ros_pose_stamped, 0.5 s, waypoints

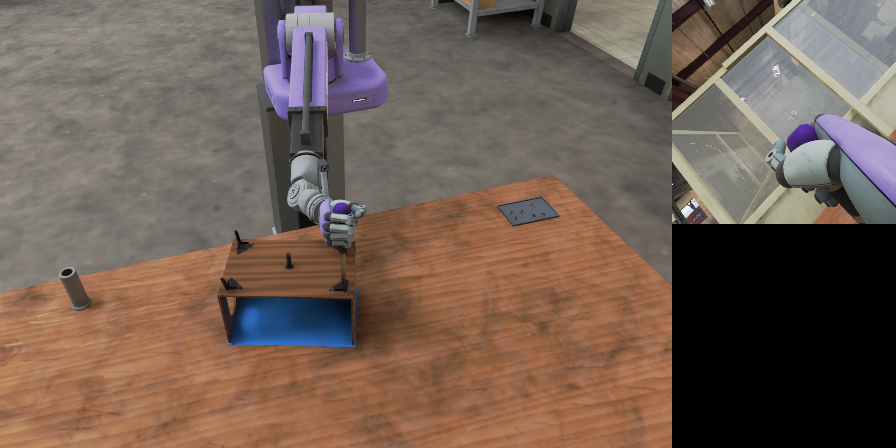R 796 -84 349, 65 75 12, 70 -66 27, 0, tips 36 65 102, 19 31 74, 5 29 74, -8 26 69, -20 27 69. Base. Camera 1567 -364 1031, -74 20 -64, 29 96 -3
pose: {position: {x: 0.7963, y: -0.0843, z: 0.3487}, orientation: {x: -0.562, y: -0.356, z: -0.716, w: 0.213}}
gripper: {position: 0.0000}
thumb: {thumb_x: 0.0362, thumb_y: 0.0652, thumb_z: 0.1016}
index: {index_x: 0.0191, index_y: 0.0314, index_z: 0.0735}
middle: {middle_x: 0.0055, middle_y: 0.0291, middle_z: 0.0740}
ring: {ring_x: -0.0082, ring_y: 0.0257, ring_z: 0.0694}
little: {little_x: -0.0200, little_y: 0.0272, little_z: 0.0694}
base: {forward: 0.0000, left: 0.0000, turn_left: 0.000}

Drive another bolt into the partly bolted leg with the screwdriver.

pose: {position: {x: 0.7958, y: -0.0834, z: 0.3514}, orientation: {x: -0.557, y: -0.355, z: -0.720, w: 0.213}}
thumb: {thumb_x: 0.0342, thumb_y: 0.0702, thumb_z: 0.0996}
index: {index_x: 0.0199, index_y: 0.0304, index_z: 0.0635}
middle: {middle_x: 0.0055, middle_y: 0.0296, middle_z: 0.0728}
ring: {ring_x: -0.0092, ring_y: 0.0287, ring_z: 0.0534}
little: {little_x: -0.0171, little_y: 0.0271, little_z: 0.0534}
